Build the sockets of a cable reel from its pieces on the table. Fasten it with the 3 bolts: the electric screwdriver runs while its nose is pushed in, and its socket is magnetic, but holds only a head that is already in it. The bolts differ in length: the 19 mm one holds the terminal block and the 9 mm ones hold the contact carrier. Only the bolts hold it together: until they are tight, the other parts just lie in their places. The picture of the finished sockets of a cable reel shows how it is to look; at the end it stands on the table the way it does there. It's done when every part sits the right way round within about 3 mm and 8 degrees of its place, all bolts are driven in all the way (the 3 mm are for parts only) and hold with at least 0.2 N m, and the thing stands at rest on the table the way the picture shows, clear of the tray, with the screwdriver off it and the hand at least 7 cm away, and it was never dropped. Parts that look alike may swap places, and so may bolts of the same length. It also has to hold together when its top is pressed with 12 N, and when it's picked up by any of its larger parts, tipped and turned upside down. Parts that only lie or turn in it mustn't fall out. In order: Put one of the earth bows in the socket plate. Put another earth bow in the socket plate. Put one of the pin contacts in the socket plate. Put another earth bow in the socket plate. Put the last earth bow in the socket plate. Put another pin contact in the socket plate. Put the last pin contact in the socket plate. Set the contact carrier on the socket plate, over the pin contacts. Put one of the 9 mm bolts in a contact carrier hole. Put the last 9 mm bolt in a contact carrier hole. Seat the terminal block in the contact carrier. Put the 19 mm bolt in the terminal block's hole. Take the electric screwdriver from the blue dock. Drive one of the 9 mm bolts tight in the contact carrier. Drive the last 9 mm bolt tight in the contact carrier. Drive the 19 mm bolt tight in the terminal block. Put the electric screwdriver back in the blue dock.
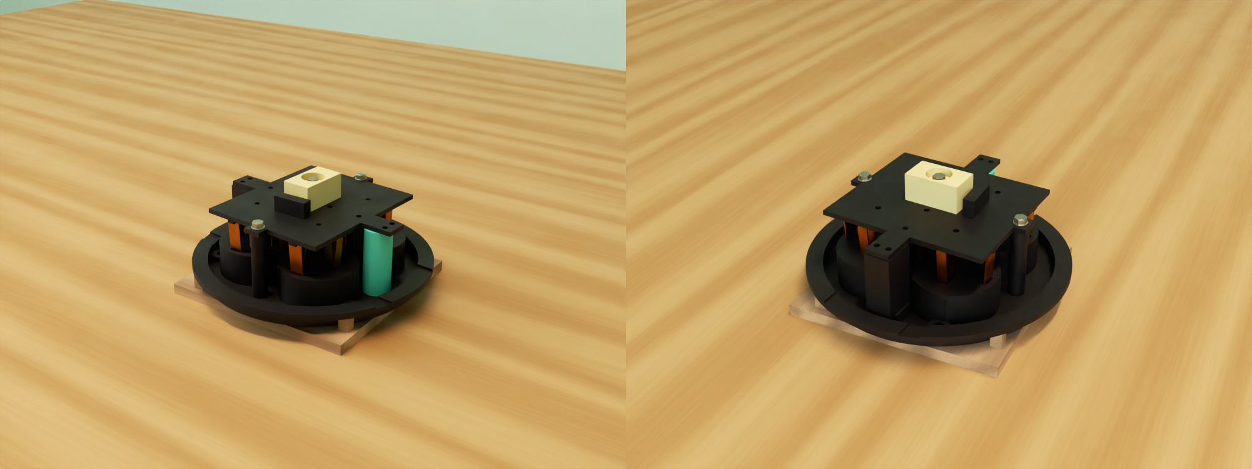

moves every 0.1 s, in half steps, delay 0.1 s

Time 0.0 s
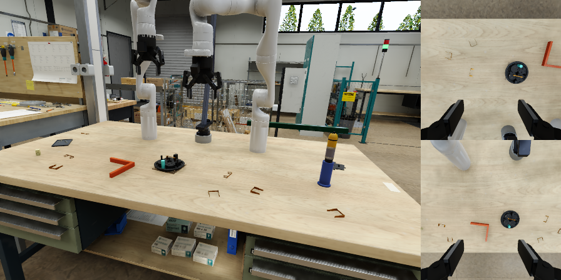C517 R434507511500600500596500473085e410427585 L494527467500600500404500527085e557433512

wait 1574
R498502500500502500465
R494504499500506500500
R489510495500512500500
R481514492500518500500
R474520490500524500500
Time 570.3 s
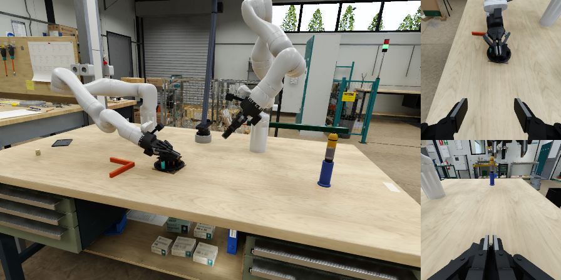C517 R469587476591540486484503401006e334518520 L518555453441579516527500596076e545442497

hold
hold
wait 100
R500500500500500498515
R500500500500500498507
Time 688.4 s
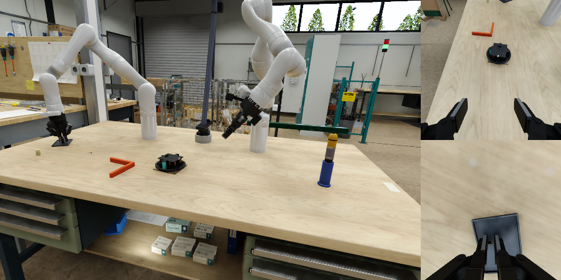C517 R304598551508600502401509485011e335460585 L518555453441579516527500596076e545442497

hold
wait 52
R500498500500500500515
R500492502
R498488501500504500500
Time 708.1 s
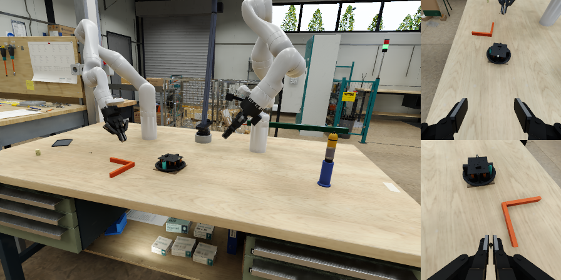C517 R405579504547583471448500415006e338458576 L518555453441579516527500596076e545442497

R580492467495464488500
R580492467497464487500e472566417
R578492467497464487500
R578492467497464487500
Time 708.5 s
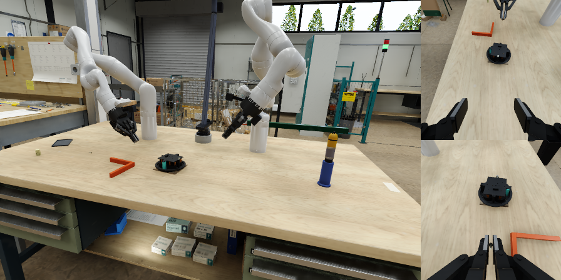C517 R421577498560578482472500404006e331470561 L518555453441579516527500596076e545442497

R578492467497464485500
R578492467499464485500
R576494467501464488500
R571498469501466488500
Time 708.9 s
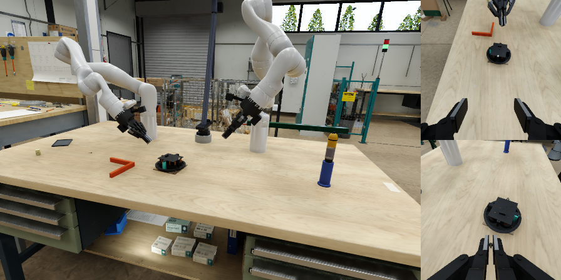C517 R437575491570571498498500400006e330485542 L518555453441579516527500596076e545442497

R561504475500470490500
R541522483502480492500
R525536491501490496500
R507534496
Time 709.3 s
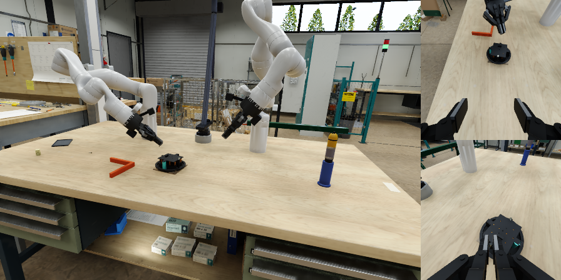C517 R450576486574566515519500402006e337497524 L518555453441579516527500596076e545442497

R503520497
hold
hold
hold
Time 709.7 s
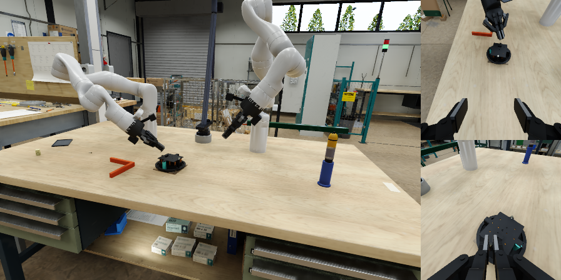C517 R451582485574565516521500402006e337502522 L518555453441579516527500596076e545442497

hold
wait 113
R502502500
R508506502500498500500
R510510502
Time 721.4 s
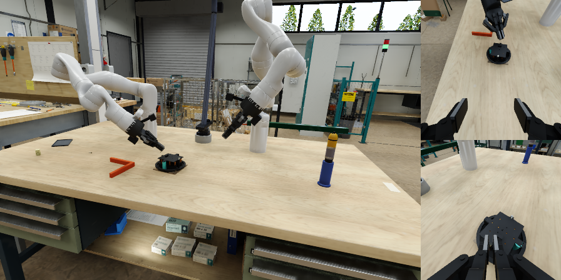C517 R451582485574565515520500402006e337501522 L518555453441579516527500596076e545442497

R508512502
R504514501
R503512503
R500508500
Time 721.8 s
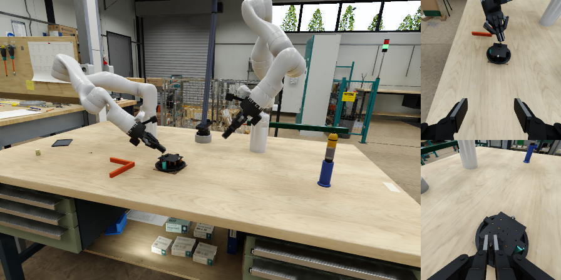C517 R452584485574565516521500402006e338503520 L518555453441579516527500596076e545442497

R500506500
hold
R502504500
R500502500500500498500
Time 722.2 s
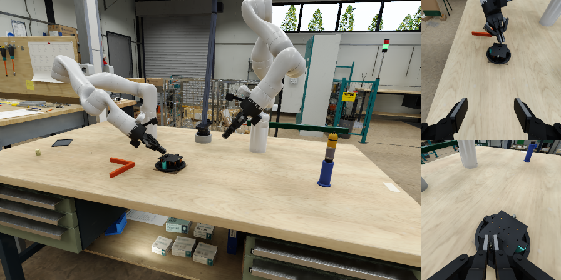C517 R452586485574565516521500402006e338504520 L518555453441579516527500596076e545442497

R500502500501500494500
R499502498503500488500
R496502499505500481500
R496502499506502473500
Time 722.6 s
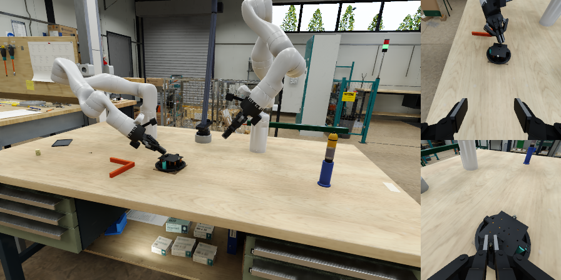C517 R452586485577562517521500402006e336508520 L518555453441579516527500596076e545442497

R494504499505502468500
R495504497506500465500
R493504496509500463500
R494504499507500471500
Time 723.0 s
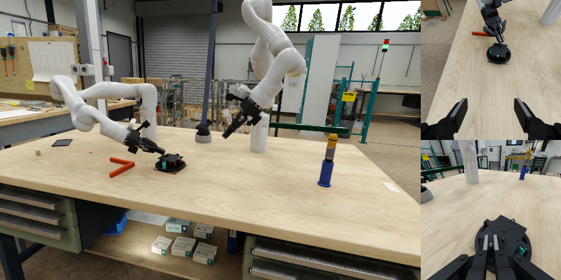C517 R451586485588543519521500402006e329529525 L518555453441579516527500596076e545442497

R498502500504500484500
hold
R500500500
hold
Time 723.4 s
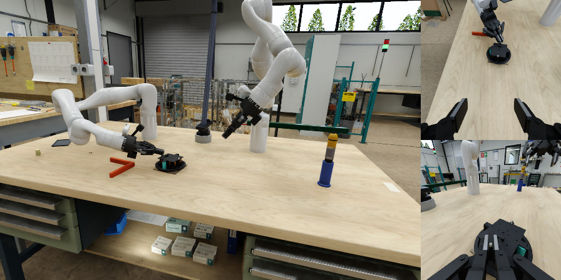C517 R450587485593530520521500402006e328541527 L518555453441579516527500596076e545442497

hold
hold
hold
hold
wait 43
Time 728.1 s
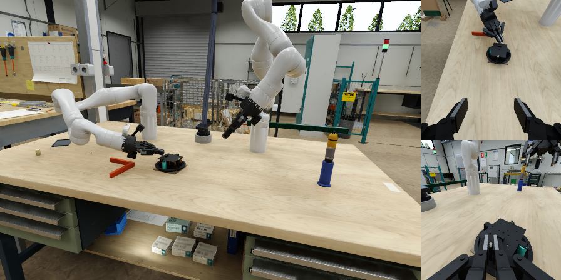C517 R450587485593531520521500402006e328541527 L518555453441579516527500596076e545442497

hold
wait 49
R500500502
hold
hold
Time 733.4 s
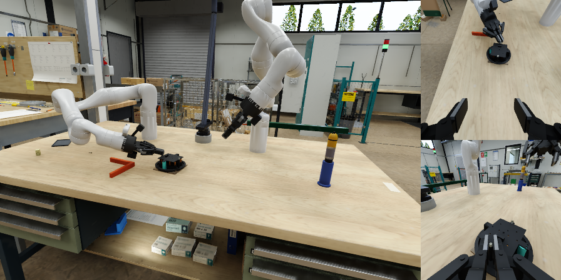C517 R450587485593531520521500402006e328541527 L518555453441579516527500596076e545442497

hold
hold
hold
hold
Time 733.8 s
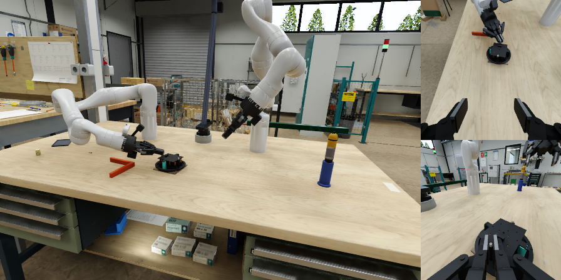C517 R450587485593531520521500402006e327541527 L518555453441579516527500596076e545442497

hold
hold
hold
hold
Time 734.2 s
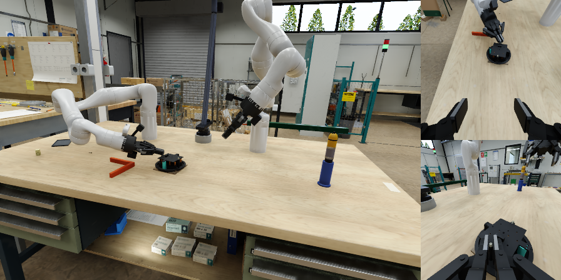C517 R450587485593531520521500402006e327541527 L518555453441579516527500596076e545442497

hold
hold
hold
hold
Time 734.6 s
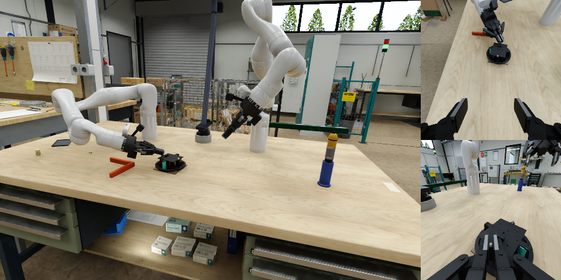C517 R450587485593531520521500402006e327541527 L518555453441579516527500596076e545442497

hold
hold
hold
hold
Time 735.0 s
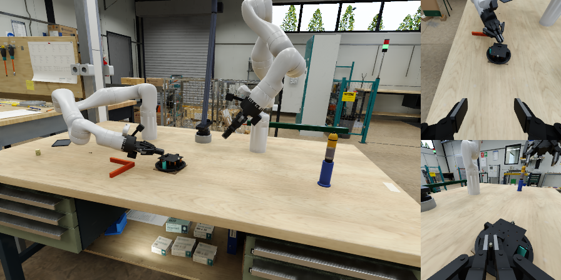C517 R450587485593531520521500402006e327541527 L518555453441579516527500596076e545442497

hold
hold
hold
hold
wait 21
